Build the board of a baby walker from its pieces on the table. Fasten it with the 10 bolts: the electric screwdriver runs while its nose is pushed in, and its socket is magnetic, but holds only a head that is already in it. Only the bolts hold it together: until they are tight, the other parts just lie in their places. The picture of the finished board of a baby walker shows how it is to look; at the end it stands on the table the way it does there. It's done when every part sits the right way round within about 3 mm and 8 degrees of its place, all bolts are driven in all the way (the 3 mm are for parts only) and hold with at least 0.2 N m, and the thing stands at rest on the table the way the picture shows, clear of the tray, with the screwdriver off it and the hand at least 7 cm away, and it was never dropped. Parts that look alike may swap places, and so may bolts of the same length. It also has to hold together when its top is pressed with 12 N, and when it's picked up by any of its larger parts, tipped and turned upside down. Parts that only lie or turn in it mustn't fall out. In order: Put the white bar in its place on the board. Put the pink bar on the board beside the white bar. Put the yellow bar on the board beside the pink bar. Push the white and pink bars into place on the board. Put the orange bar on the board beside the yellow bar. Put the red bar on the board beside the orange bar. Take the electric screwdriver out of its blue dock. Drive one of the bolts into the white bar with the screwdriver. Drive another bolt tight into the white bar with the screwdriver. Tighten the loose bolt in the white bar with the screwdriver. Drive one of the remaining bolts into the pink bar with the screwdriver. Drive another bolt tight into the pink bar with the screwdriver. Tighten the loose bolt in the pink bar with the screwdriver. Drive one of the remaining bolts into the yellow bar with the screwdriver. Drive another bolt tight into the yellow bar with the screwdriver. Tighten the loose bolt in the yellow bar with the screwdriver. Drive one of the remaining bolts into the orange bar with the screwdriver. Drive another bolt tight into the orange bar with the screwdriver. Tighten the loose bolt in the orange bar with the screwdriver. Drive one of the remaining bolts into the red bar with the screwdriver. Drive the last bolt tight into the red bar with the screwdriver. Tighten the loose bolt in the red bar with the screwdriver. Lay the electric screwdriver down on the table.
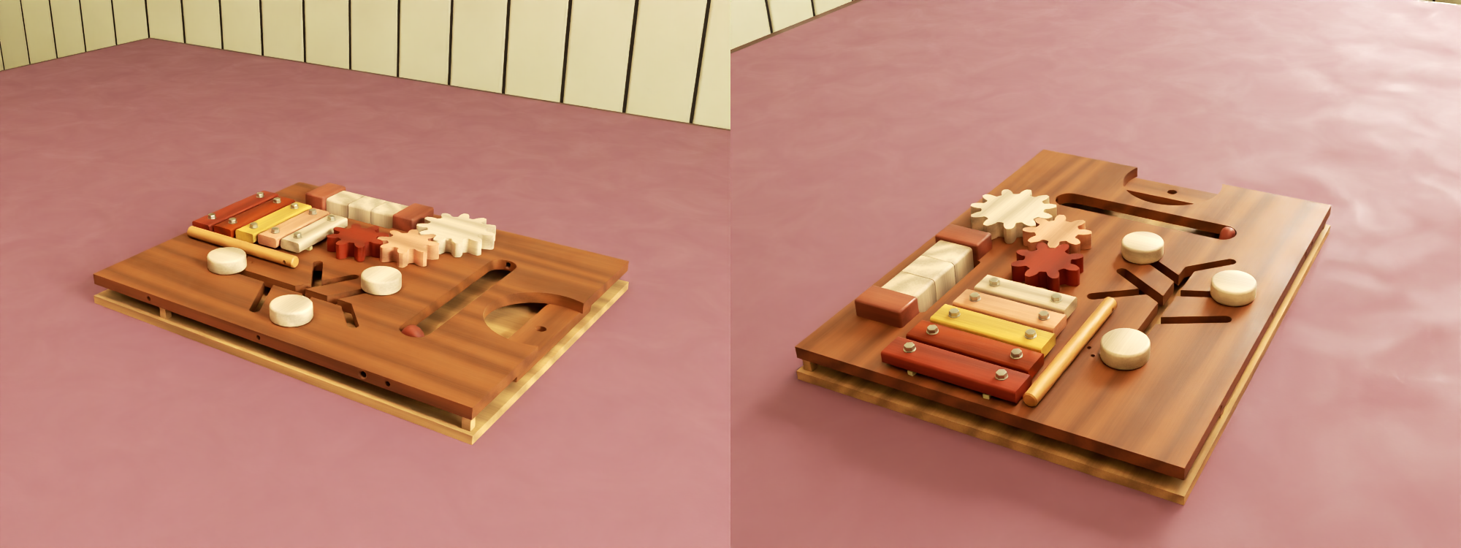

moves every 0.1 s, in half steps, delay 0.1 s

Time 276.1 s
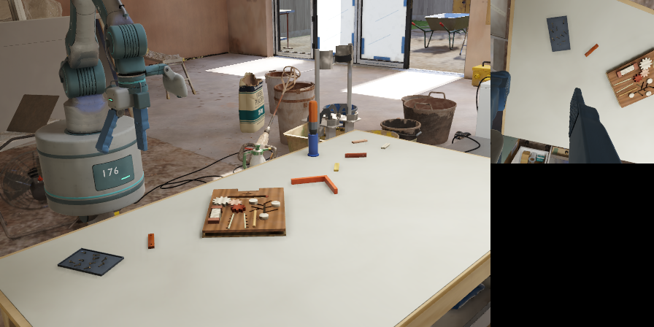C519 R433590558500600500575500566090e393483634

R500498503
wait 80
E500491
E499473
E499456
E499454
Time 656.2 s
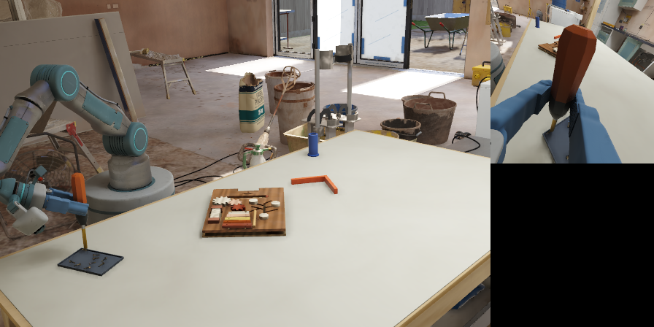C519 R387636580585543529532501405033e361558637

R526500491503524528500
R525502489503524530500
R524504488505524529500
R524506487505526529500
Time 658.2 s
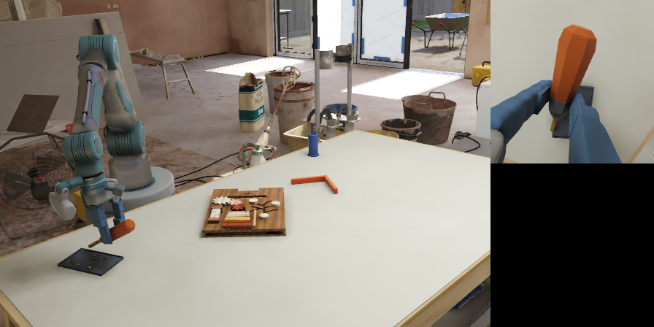C519 R404654563512599492441501419033e392542650

hold
hold
hold
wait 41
R499496498
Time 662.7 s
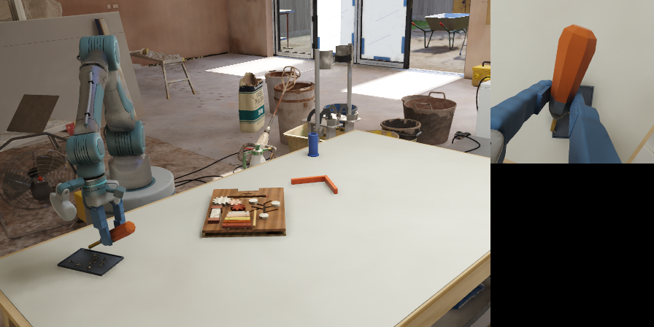C519 R404655562511599492440500420033e392542650

R496500495500498500500
R496500495
R496500498500498500500
R496500501
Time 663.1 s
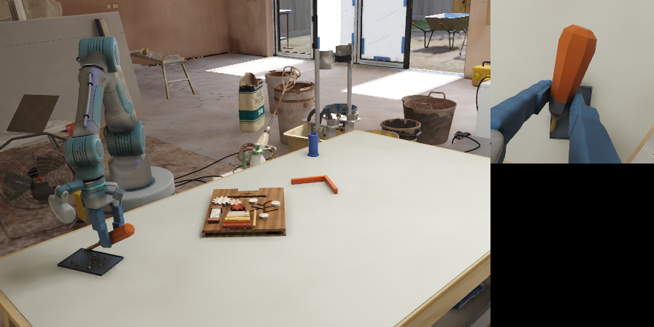C519 R403655561511599492441500419033e392543648

R495502504
R497502507
R499502508501500502500
R497504507504500505500
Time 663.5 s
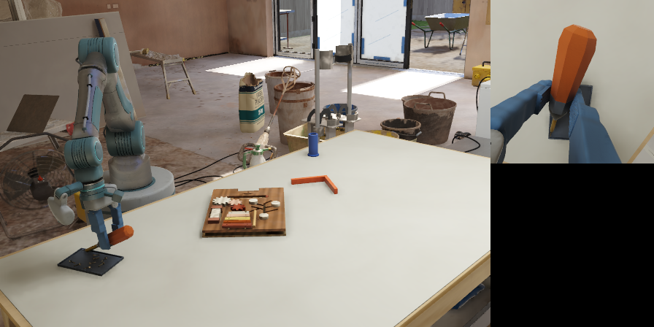C519 R402657562511599493441500419033e391543648

R497504507505500506500
R497506507505500506500
R498508504506502508500
R501516502512502513500
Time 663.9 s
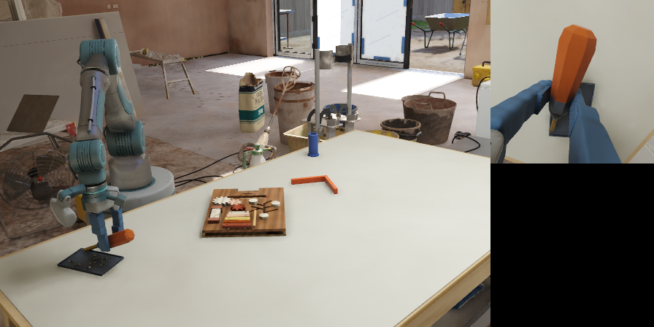C519 R401659562504600497442499419033e393545645

R504524499516502518500
R504526502517500520500
R502520503512500516500
R501508504506502508500
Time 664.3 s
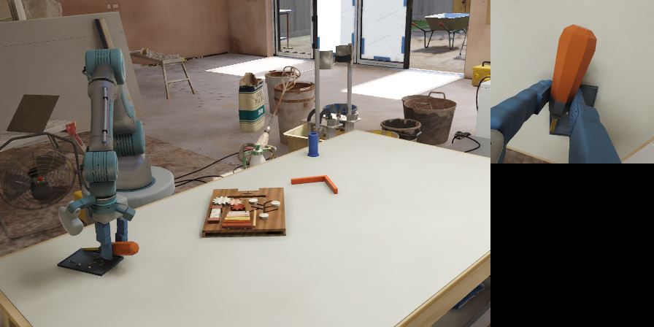C519 R402664561491599507442500418033e397550639

hold
hold
hold
R499498506
R499500506
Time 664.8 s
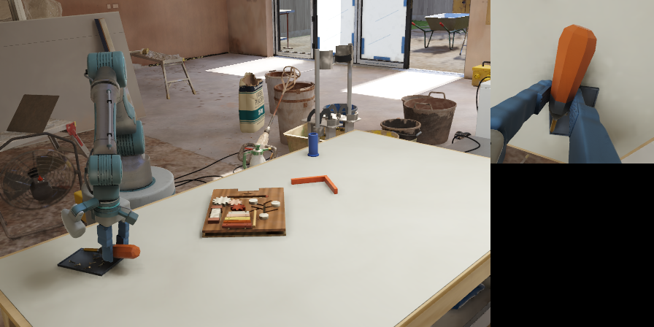C519 R403665561488599508442500419033e399552638

R499502506
R497502507
hold
R496502505
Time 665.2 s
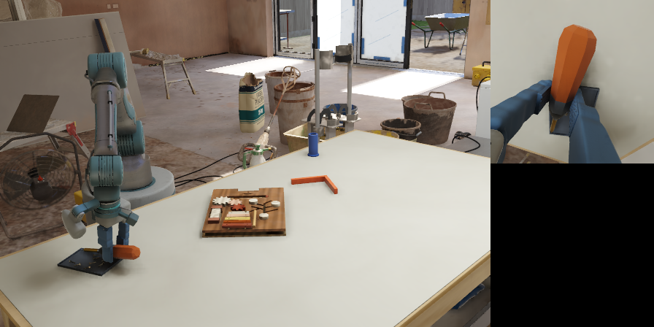C519 R402665561487599509442500418033e399553637

R495502506
hold
hold
hold
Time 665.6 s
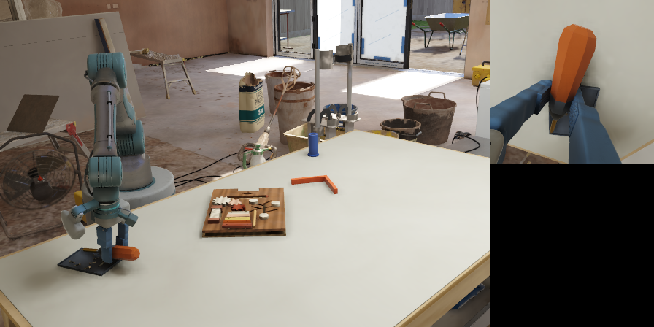C519 R402666561488599509442500419033e399553637

hold
R499496506
hold
R500494507
R502494506
hold
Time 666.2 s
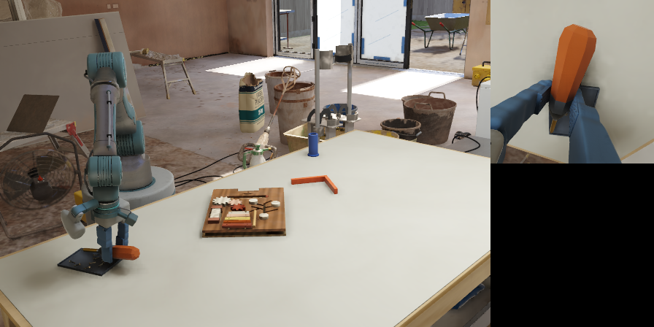C519 R402665562488599508442500418033e399552638

hold
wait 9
R501492504
R501482502499502496500
R499472498495502493500
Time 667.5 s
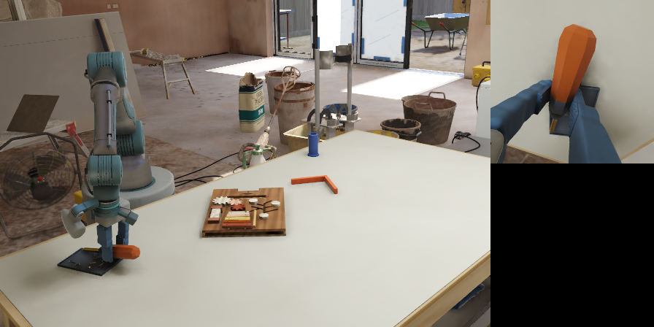C519 R402664562489599508442500419033e398552638

R499462498493502490500
R498458501491500487500
R498458501491500487500
R498462501492500489500
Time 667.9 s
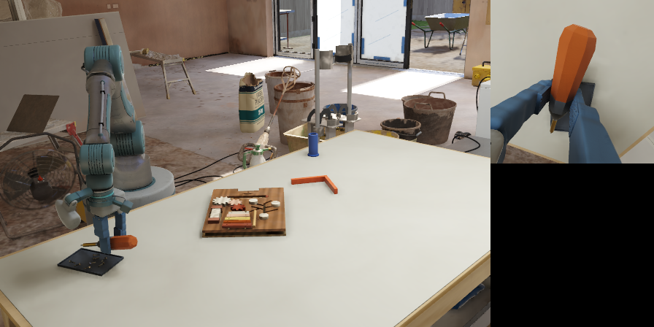C519 R402657561497600502441500419033e395547643

R500476503
hold
R501496502
hold
